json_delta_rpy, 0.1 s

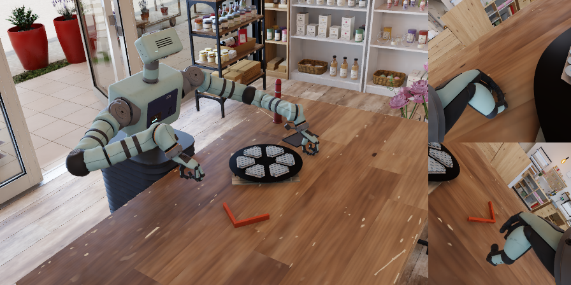R 503 -259 148, 0 0 -100, 98 18 0, 18, tips 14 18 91, 14 60 92, 5 36 62. L 667 334 -3, 0 -25 -97, -99 -14 4, 0, tips 15 -34 89, 16 -45 90, 6 -38 53. Base. Camera 1390 -1214 1007, -55 68 -48, 80 60 -7

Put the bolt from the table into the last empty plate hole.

{"right": {"grip": 0.23}, "left": {"position": {"x": 0.1, "y": 0.1, "z": 1.4}, "thumb": {"thumb_x": -0.4, "thumb_y": 1.4, "thumb_z": 0.2}, "index": {"index_x": -0.5, "index_y": -1.1, "index_z": 0.5}}}
